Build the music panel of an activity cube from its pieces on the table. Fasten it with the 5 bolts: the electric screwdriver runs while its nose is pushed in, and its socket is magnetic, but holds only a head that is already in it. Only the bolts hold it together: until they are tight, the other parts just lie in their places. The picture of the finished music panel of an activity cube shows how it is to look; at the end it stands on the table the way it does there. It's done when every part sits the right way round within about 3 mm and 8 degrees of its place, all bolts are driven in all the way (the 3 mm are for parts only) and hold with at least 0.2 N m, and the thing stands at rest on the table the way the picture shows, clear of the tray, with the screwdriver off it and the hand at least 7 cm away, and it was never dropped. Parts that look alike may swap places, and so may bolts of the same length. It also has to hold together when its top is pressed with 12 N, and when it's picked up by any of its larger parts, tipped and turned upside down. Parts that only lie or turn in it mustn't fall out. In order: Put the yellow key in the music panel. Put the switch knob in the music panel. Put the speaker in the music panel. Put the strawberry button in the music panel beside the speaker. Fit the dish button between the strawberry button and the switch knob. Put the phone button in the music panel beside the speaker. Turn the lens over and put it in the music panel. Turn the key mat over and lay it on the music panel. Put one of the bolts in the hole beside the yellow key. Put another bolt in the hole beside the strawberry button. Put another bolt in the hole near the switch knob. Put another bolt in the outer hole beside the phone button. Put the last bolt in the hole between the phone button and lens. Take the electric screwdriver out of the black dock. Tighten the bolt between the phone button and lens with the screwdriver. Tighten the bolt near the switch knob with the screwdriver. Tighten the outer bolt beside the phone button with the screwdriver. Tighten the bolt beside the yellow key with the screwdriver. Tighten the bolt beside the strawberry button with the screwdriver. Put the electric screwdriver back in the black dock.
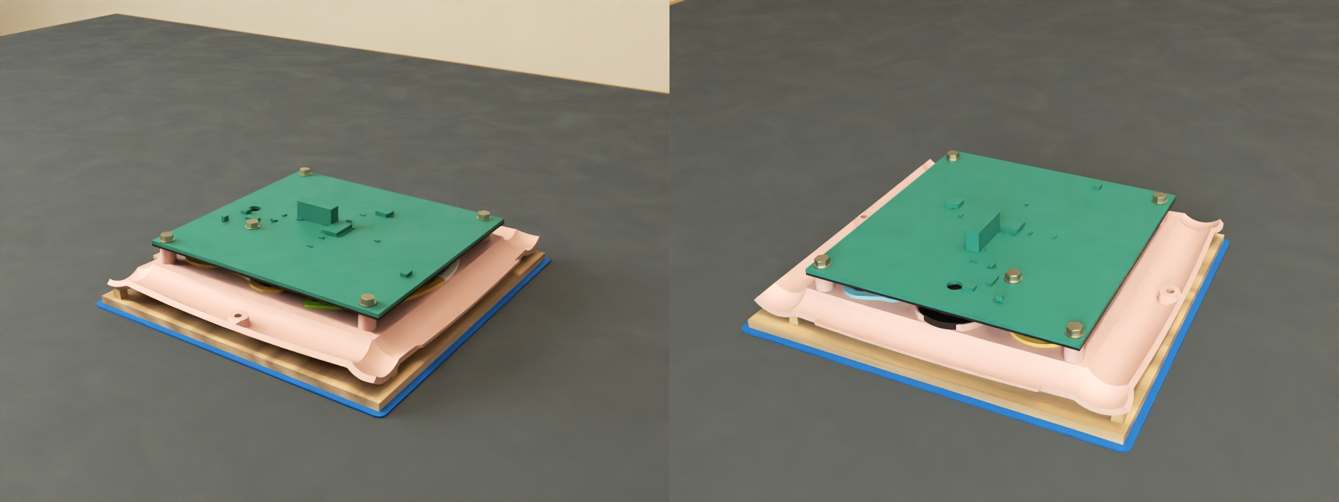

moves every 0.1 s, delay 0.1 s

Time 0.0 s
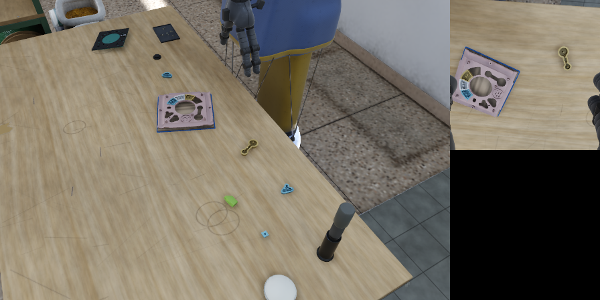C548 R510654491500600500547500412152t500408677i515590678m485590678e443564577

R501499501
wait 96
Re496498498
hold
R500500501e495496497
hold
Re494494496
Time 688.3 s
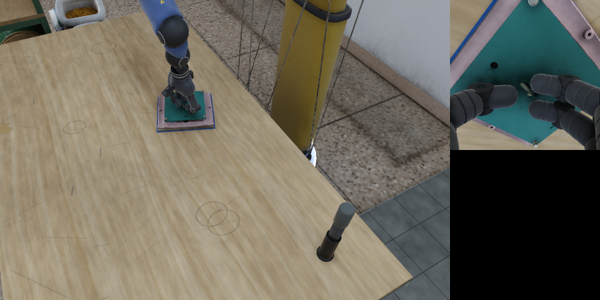C548 R463719502499598521429485569011t500481658i515515660m485515660e413571555

hold
R501498500
R501496500
R501494500
R501492499
R501493499
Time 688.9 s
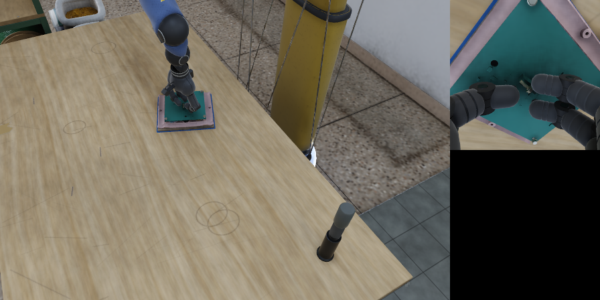C548 R463718502499598521429485569010t500483658i515516660m485515660e412570555

R502496500
hold
R501499500
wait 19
R501498500
R500493500501503500500
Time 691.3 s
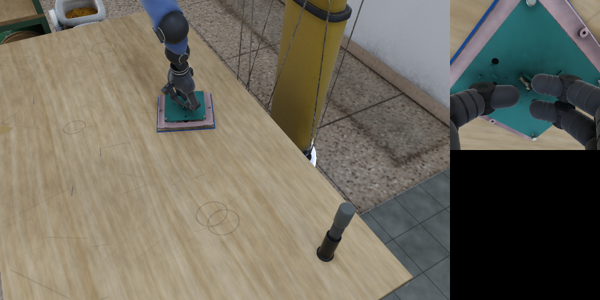C548 R463716502499598521429485569010t500483658i515516660m485515660e412569555

R500489501503508499500
R499492501505516497500
R498496500507523495500
R498498501508527493500
R499498501508529491500
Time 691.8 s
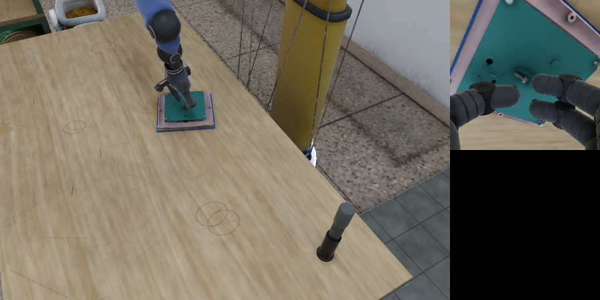C548 R462713503509596527446482582010t500483658i515516660m485516660e410571558

R499498501507530490500
R498498502505529490500
R498499503504530490500
R499499503503530489500
R499499503502529488500
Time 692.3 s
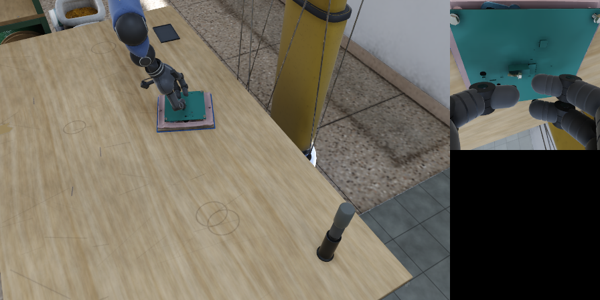C548 R462712504541588523495476597010t500483658i515516660m485516660e402584576

R498499503501530488500
R499499503499530489500
R500499504497530489500
R500499504495530489500t500501500i500499500
R500499504495530489500
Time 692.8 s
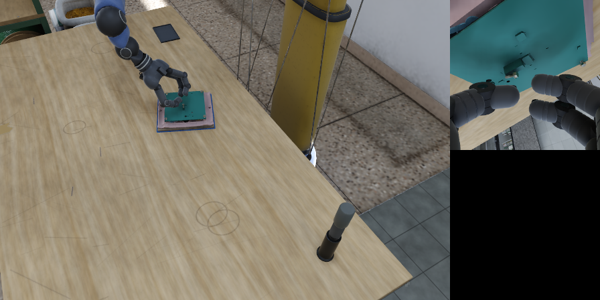C548 R461712504563578497539472588010t500483658i515516660m485516660e396602610

R501499503493530489500e512536580
R502499503492531490500
R502499503491531491500
R503499503490530492500e529532574
R504500503489529494500
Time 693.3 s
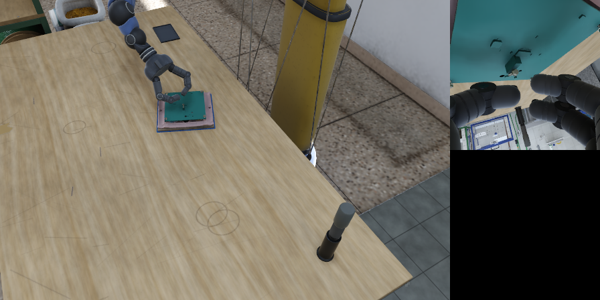C548 R461711505561561449578467554009t500484658i515515660m485516660e404621652

R503500502489529495500e537530560
R503501502490528496500
R504500502489526497500
R504501502489525498500
R503502502491522500500
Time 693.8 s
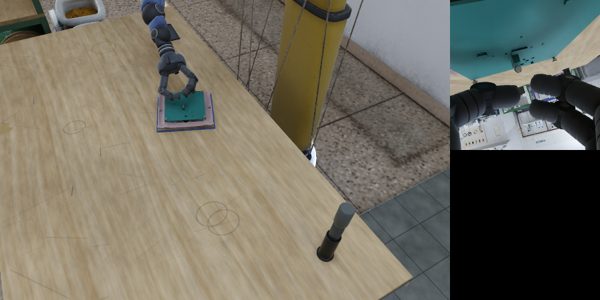C548 R461711506534546418592465518009t500484658i515515660m485516660e423637681

R503504499493517500500
R503509496
R502510495
R502505497
hold
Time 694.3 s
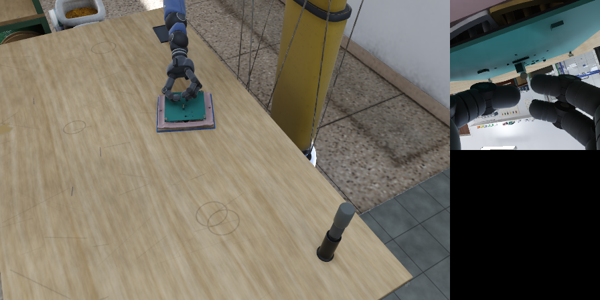C548 R461715505510536407593464496009t500484658i515515660m485516660e437647687

hold
hold
hold
hold
hold
hold
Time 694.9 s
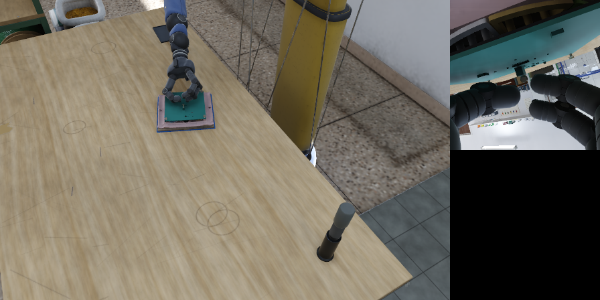C548 R461715505510536407593465496009t500484658i515515660m485516660e437648687

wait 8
R502501497
R502503494500501501500
R502503494
R501501495
R502500496
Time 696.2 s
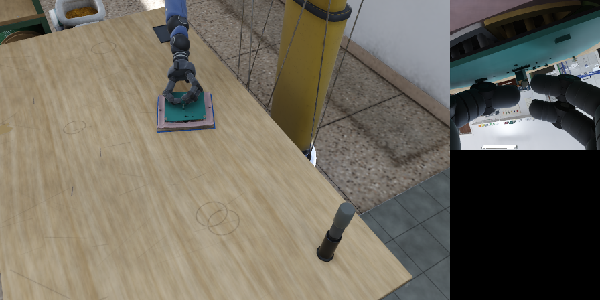C548 R461716503509536407594465495009t500484658i515515660m485516660e438649686

R503500496
R502500497
hold
R501499500
hold
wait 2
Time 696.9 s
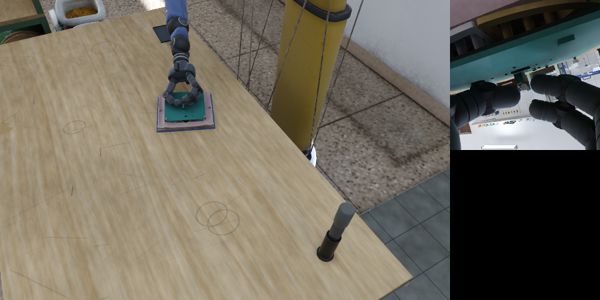C548 R461717502509536407594465495009t500484658i515515660m485516660e438650684

hold
Rt500504500i500495500m500496500
hold
Rt500504500i500495500m500496500
Rt500504500i500495500m500495500
hold
Rt500504500m500496500
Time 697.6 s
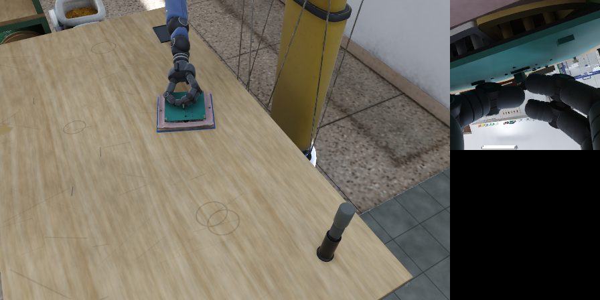C548 R461717502509536407594465495000t500489658i515509660m485510660e438650684

Rt500500499i500499499m500501500
hold
Rm500502500
Rt500502499i500498499m500499499
Rm500498500
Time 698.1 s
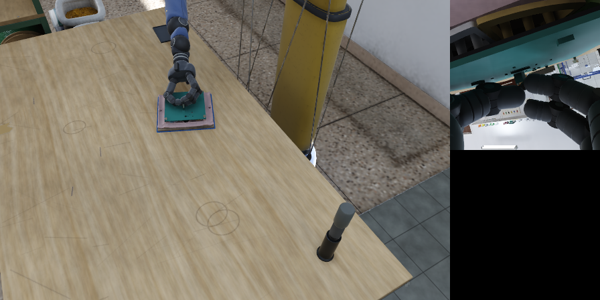C548 R461717502509536407594465495000t500489658i515508660m485510660e438650684

hold
hold
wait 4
R502497500t500501500
R502495499i500498500
R502494499m500501500
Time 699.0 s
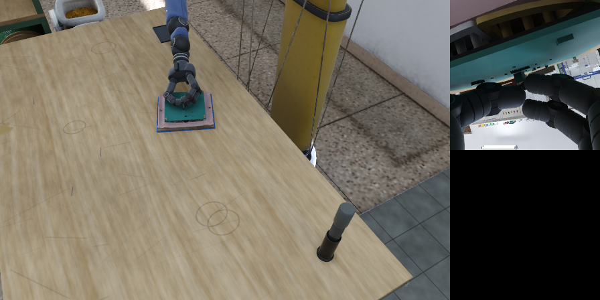C548 R461716502509536407594465495000t500489658i515508660m485508660e438650684

R502494500
R502493500
R501494499
hold
hold
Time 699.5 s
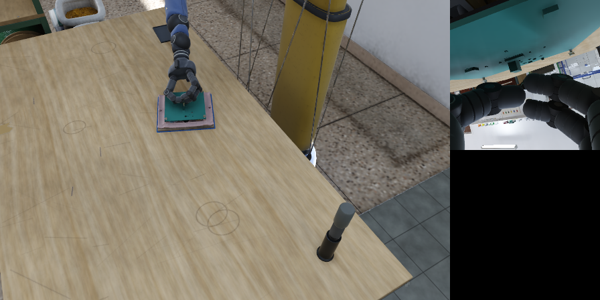C548 R462714502508536407594465495000t500489659i515508661m485509660e438649685

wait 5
R501499500501499500500
R502499499502499500500
R502498498504499500500e491494496
R503498498506498500500
R502497498507498501500
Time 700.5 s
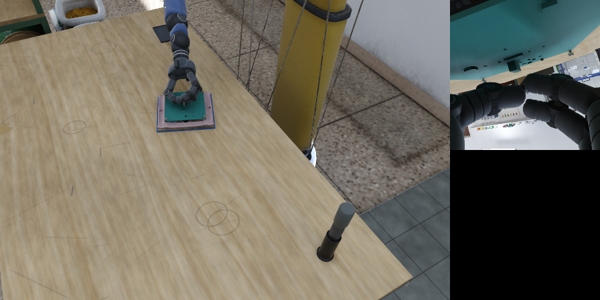C548 R462713502510539408594465495000t500489659i515508661m485509660e436648684

R502497498508498501500
R503498498509497501500
R503497498509497502500
R503497498510497502500
R503498497510497501500
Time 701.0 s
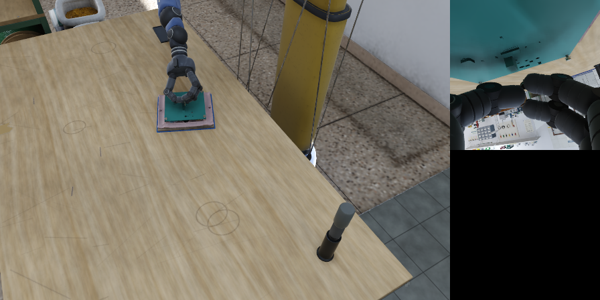C548 R463713501512552415595468494000t500489659i515508661m485509660e429644679

R503498497509497501500t500501499
R503497497510496502500
R502497497510496502500
R502498497510497502500
R503498497509497502500
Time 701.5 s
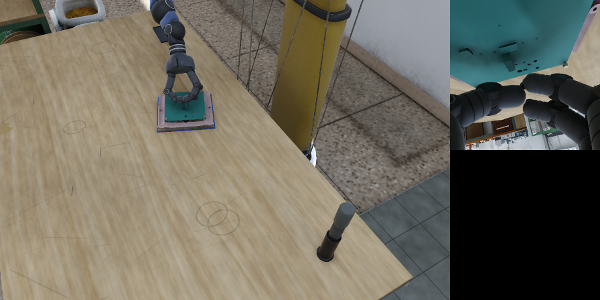C548 R464713500515566427596472495000t500489659i515508660m485509660e421640669

R504497497509497502500
R504498497510497502500e484488472
R503497497510497502500
R502497497510497502500
R503498497510497503500
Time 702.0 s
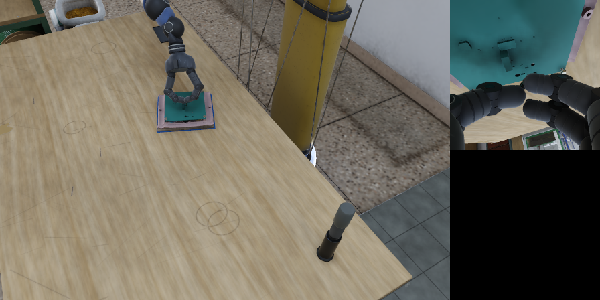C548 R465712499516578439597476495000t500489659i515508660m485509660e414635655

R503498497510497503500
R503498497510496503500
R503499496510495503500
R504500495509494503500
R504499495509492503500
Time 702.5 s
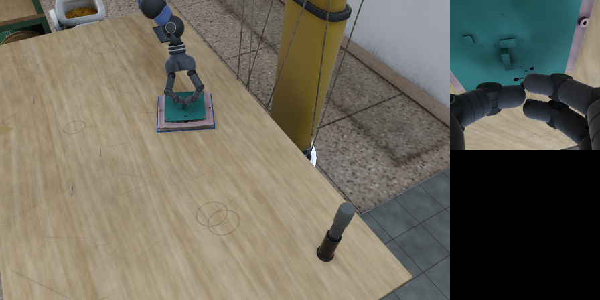C548 R466712499515587453598482498000t500489659i515508660m485509660e409630638

R504499496509491503500
R505498495509491504500i500499500
R506499495509491504500
R506499495509491504500
R505500495509491505500e497481458
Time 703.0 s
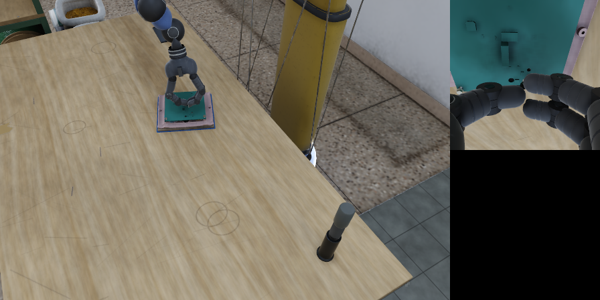C548 R468713497515595471599488512000t500489659i515508661m485509660e407623618

R506501496509491505500i500499499e495473455
R506501495508491505500e495467453
R506501495508491506500e497465452
R505501496508491506500e501466451
R506500496508492506500e504466453
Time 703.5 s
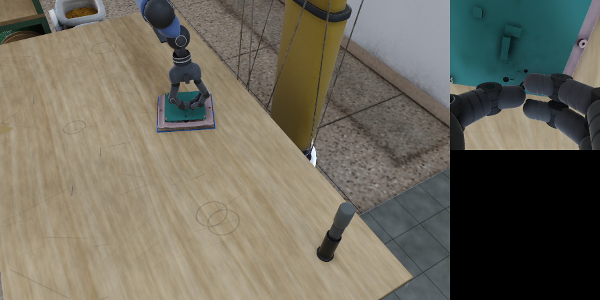C548 R470714495509599488596494527000t500489659i515508660m485509660e405609594

R505500496507492506500e506467456
R504500497506493505500e507472463
R503500498504496503500e506479474
R503499499502498502500
hold
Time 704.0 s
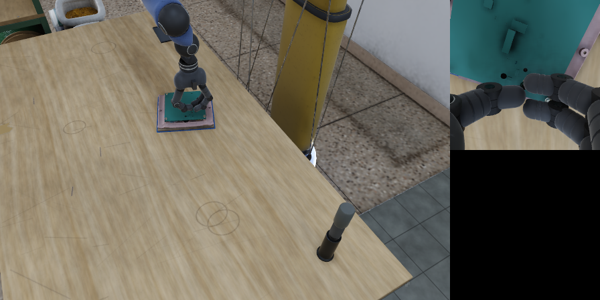C548 R471715493501600500592499539000t500489659i515508660m485509660e407593573

hold
hold
hold
hold
hold
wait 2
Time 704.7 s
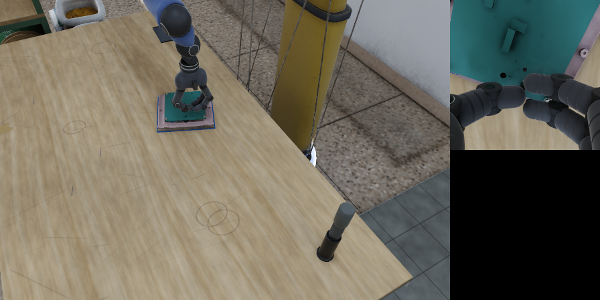C548 R472715493500600500592500540000t500489659i515508660m485509660e408592571

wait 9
R501500500
R499504502
R498508505500499500500e498502504
R499508505
R499505503
R500502501
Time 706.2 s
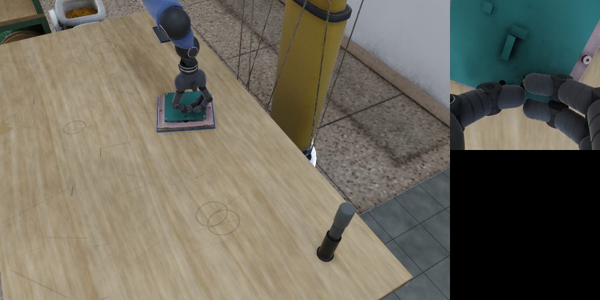C548 R471718495500600500591500541000t500489659i515508660m485509660e407593573

hold
hold
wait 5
R502500499
hold
R502500500
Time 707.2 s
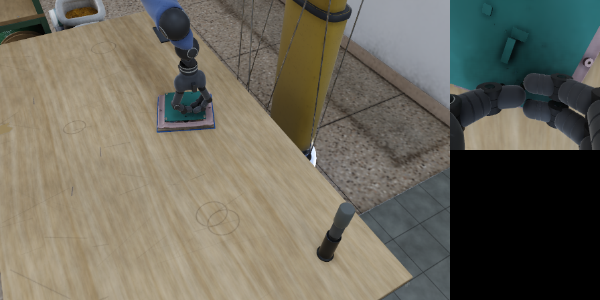C548 R471719495500600500591500541000t500489659i515508660m485509660e407593573

hold
hold
R501500500
hold
hold
R501500499
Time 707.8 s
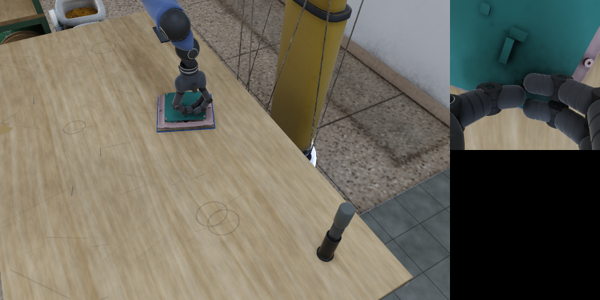C548 R471719495500600500591500541000t500489659i515508660m485509660e408594573

R501501499
hold
R502500500
R502501500
hold
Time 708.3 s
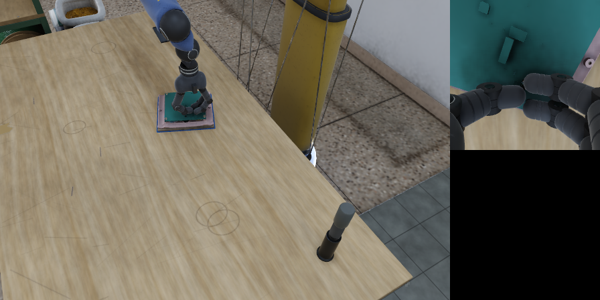C548 R471720495500600500591500541000t500489659i515508660m485509660e408594573

R501501499
R502501499
R502501499
R501501500
R500501500
